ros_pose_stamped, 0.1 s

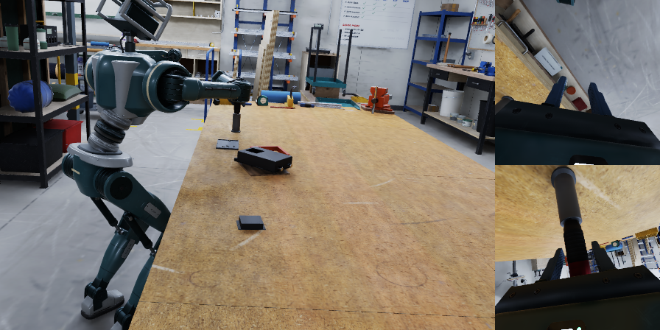R 654 32 143, 77 14 -62, -17 98 0, 52. L 439 269 142, 0 0 -100, 0 100 0, 43. Base. Camera -911 -1507 511, 70 65 -30, 69 -72 6
right_pose: {position: {x: 0.6543, y: 0.0319, z: 0.1433}, orientation: {x: -0.079, y: 0.896, z: 0.037, w: 0.435}}
right_gripper: {position: 0.0523}
left_pose: {position: {x: 0.4393, y: 0.2694, z: 0.1424}, orientation: {x: 0.000, y: -1.000, z: -0.001, w: 0.001}}
left_gripper: {position: 0.0430}
base: {forward: 0.0000, left: 0.0000, turn_left: 0.000}

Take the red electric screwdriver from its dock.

right_pose: {position: {x: 0.6543, y: 0.0317, z: 0.1434}, orientation: {x: -0.078, y: 0.896, z: 0.037, w: 0.435}}
right_gripper: {position: 0.0123}
left_pose: {position: {x: 0.4393, y: 0.2692, z: 0.1424}, orientation: {x: 0.000, y: -1.000, z: -0.001, w: 0.001}}
